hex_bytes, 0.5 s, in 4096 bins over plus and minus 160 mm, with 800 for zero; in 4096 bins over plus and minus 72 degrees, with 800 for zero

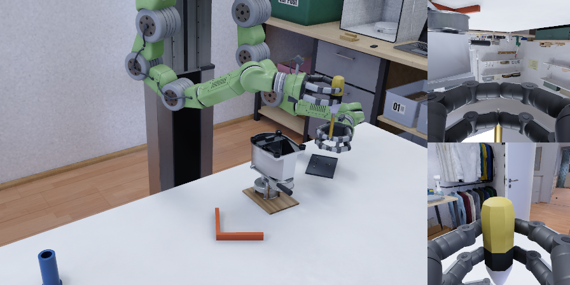R 363 486 1294, 95 7 -32, -32 -1 -95, 26, tips 18 -21 146, 18 21 145, -18 21 146, -18 -21 146. L 362 654 1292, -49 4 -87, 87 0 -49, 0, tips 18 6 129, 18 -5 128, -18 -7 130, -18 7 130. Base. Camera 1597, 1 45 89, 100 -1 0

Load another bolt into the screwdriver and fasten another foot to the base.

8017F27D1800800800E93800800800800800800800800800800800800800800800800800800FFF800800800800800800800800800800800800800800800
